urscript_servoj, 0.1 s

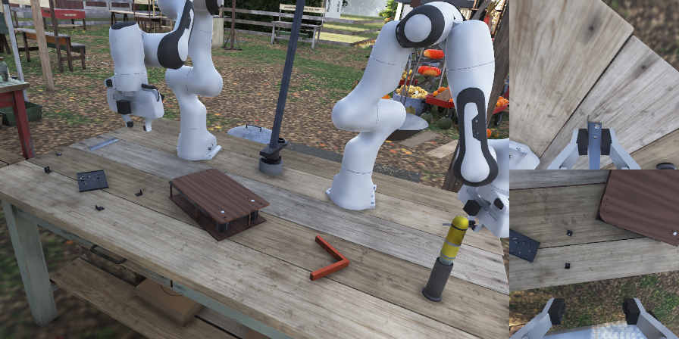R joints 4 -11 10 138 9 52 13, 513 -236 287, -1 9 -100, 8 99 9, 64. L joints -39 11 -36 152 13 27 37, 140 748 84, -5 -12 -99, 84 54 -10, 13. Camera 1263 511 648, -82 -38 -43, -45 89 8
servoj([0.0699, -0.1845, 0.1696, 2.4043, 0.1548, 0.9127, 0.2278]) # right
rq_move(51) # right
servoj([-0.6850, 0.1910, -0.6260, 2.6443, 0.2231, 0.4759, 0.6382]) # left
rq_move(213) # left

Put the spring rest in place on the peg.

servoj([0.0839, -0.1786, 0.1505, 2.4234, 0.2978, 0.8854, 0.2265]) # right
rq_move(83) # right
servoj([-0.6195, 0.0724, -0.6529, 2.6809, 0.1086, 0.6583, 0.7252]) # left
rq_move(245) # left
